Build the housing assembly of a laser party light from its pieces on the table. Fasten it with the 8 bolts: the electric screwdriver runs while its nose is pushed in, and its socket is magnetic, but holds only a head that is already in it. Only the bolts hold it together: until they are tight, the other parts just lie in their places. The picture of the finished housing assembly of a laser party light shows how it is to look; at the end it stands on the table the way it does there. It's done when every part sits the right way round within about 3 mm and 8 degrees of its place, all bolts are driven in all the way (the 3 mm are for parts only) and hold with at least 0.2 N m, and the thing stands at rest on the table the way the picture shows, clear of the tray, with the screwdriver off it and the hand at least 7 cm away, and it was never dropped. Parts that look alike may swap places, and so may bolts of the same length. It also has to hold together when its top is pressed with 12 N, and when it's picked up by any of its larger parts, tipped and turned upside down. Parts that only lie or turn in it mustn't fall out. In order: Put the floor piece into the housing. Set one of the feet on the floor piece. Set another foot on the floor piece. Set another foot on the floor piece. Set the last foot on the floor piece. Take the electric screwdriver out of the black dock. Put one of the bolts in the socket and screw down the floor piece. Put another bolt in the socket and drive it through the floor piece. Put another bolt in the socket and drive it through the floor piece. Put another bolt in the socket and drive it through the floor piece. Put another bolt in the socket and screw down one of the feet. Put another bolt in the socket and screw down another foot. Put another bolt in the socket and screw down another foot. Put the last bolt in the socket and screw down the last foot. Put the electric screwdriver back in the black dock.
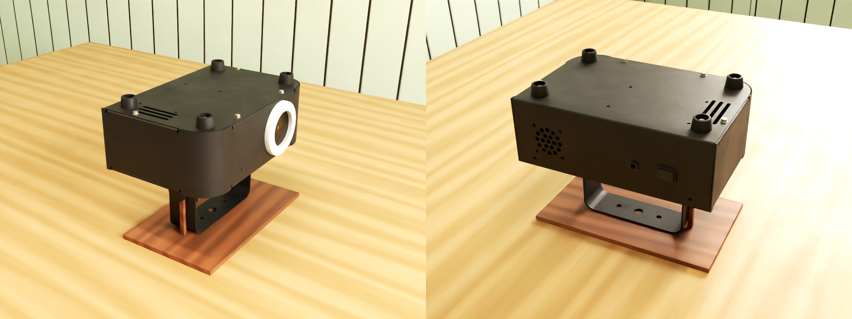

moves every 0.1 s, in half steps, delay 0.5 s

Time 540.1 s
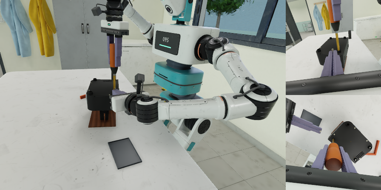C524 R472546430499600500432499573036e468480504 L477571410454521586588501547002e582546354

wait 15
R500506500
R500502500
R500492500
R499474503
R493456511500504500500 L497500505
R482432527500510500500 L492496520e491496499
R470428542500514500500 L481496538
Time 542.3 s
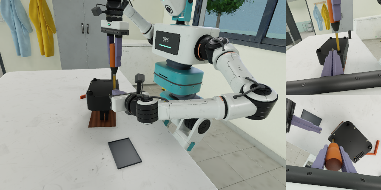C524 R472546430499600500432499573036e468480504 L477571410454521586588501547002e582546354

R455434555500518500500 L467496560
R453446560500520500500 L458498575
R455464555500522500500 L454498583
R464482542500522500500 L455498585500498500500
R479500520501516502500e500494519 L455500585e441506514
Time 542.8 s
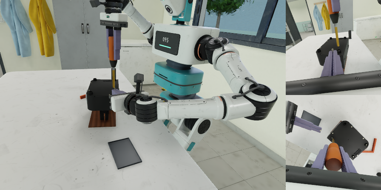C524 R471537433499600501435499576036e469477506 L476571411454521586589501547002e581546354

R493510504501508502500 L459504577
R499510498 L469504559
R501506497 L481504536
L491502516
hold
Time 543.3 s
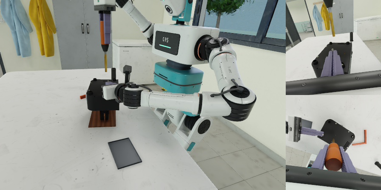C524 R459525447500600500450500587036e467474519 L465570431455521587589501546002e568550356

hold
hold
hold
hold
hold
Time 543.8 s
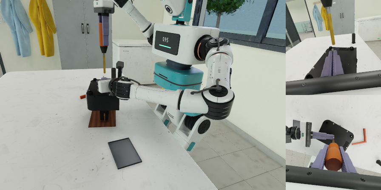C524 R458528447499600500453499588036e467474520 L458571445454521586588501547002e558551359

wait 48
R498502501
R496506499
R493512498
R492514496
R495514497500498500500
R500510500500494500500
R501506502500476500500
R500502500500456500500
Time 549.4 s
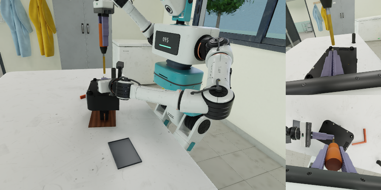C524 R458528447499600500453499588036e467474520 L458571445454521586588501547002e558551359

R500500500500436500500
R500500500500422500500
R500500500499414498500e488514502
R498500501499412498500
R498498501500414500500
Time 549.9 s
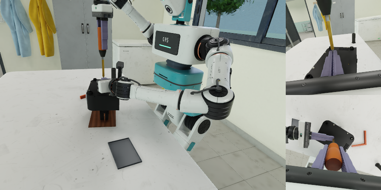C524 R457532447499600500446499584036e465476520 L458571445454521586588501547002e558551359

R498498501500420500500
R500500500500438500500
R501500502500458500500
R501500502500478500500
hold
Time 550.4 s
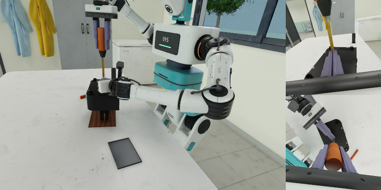C524 R456532446499600500404499527036e462480519 L458571445454521586588501547001e558551359

R500500500
hold
hold
hold
hold
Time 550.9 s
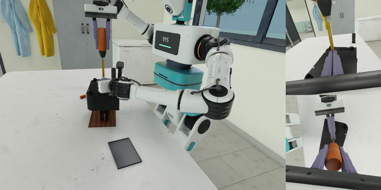C524 R456532446500600499403500477036e460483519 L458571445454521586588501547001e558551359

hold
hold
hold
hold
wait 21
L500500500500500500514
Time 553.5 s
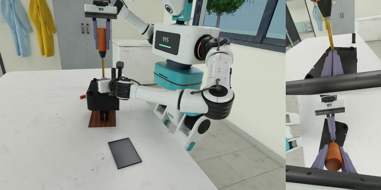C524 R456533446500600500403500477036e460484519 L458571445454521586588501547001e558551359

L500500500500500500513
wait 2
R500494500 L503498497
R500486500500502500500 L510496486
R501476496500510500500 L519494468496500495500
R498468488500530500500 L531492447491498486500
R493468479500552500500 L543488433483496476520
R487482468500574500500 L547488427476494466500
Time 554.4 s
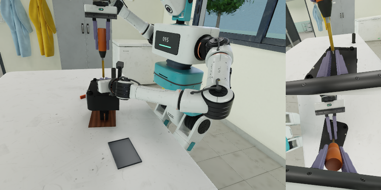C524 R456533446500600500403500477036e460484519 L458571445454521586588501547015e558551359

R482496460501586502500e526488457 L549488426469492460500
R480506454499590503500 L551488426466488457500
R482512453499592503500 L553486427464486457500
R485520455498592501500 L554484429464484457500e516426499
R483526457498588501500 L554484429462482458500
